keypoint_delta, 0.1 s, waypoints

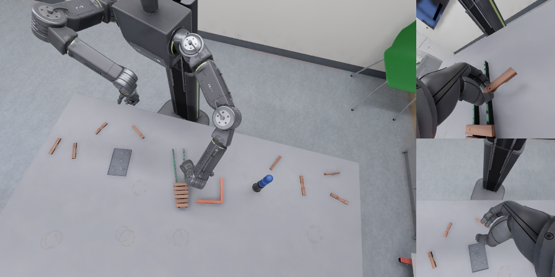R -339 847 541, -64 74 -21, 53 63 57, 25, tips 13 21 104, 20 58 105, 6 58 105, -8 34 55, -18 33 50. L -38 1085 297, -3 100 0, 43 1 -90, 12, tips 13 -29 104, 19 -53 105, 5 -53 105, -8 -36 47, -18 -35 43. Base. Camera 1137, 5 92 40, 100 -5 0

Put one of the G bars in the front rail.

R501499501502503502497498496t500500500i501500500m500500500r500499499l501500500 L501501501495499510506499489t501489497i500506498m500505498r500500500l500500500 B489516474
